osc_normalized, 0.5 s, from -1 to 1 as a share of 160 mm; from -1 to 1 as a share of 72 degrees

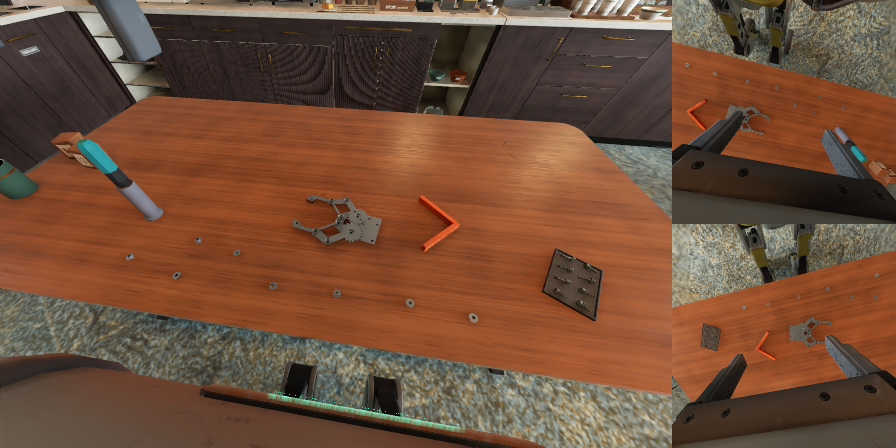R 337 -52 1238, -1 0 -100, 0 100 0, 110. L 268 213 1214, 0 0 -100, 0 100 0, 110. Base. Head 8 52. Camera 115 10 1249, 61 9 -79, 14 -99 0

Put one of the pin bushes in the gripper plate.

[0.000, 0.000, 0.000, 0.000, 0.000, 0.000, -1.00, 0.007, 0.071, 0.008, -0.015, -0.011, 0.055, -1.00, 0.000, 0.000, 0.000, 0.000, 0.000]
